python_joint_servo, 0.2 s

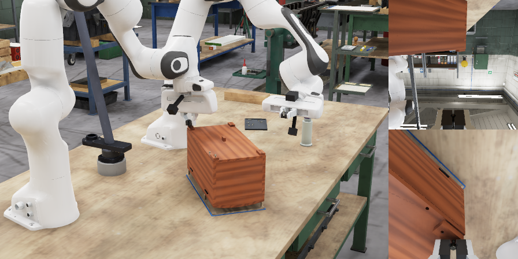R joints 17 4 49 139 -13 38 -191, 264 91 194, 9 0 -100, -99 6 -9, 6. L joints -23 19 16 130 74 83 -148, 546 225 221, -3 -99 -15, 100 -3 0, 2. Camera 1131 -1455 757, -46 83 -32, 88 48 -1
right.servo_j([0.302, 0.066, 0.855, 2.419, -0.223, 0.657, -3.326])
right.gripper.move(0.006)
left.servo_j([-0.396, 0.325, 0.273, 2.273, 1.300, 1.455, -2.579])
left.gripper.move(0.002)

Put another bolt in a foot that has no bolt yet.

right.servo_j([0.300, 0.062, 0.855, 2.426, -0.219, 0.652, -3.331])
right.gripper.move(0.000)
left.gripper.move(0.000)
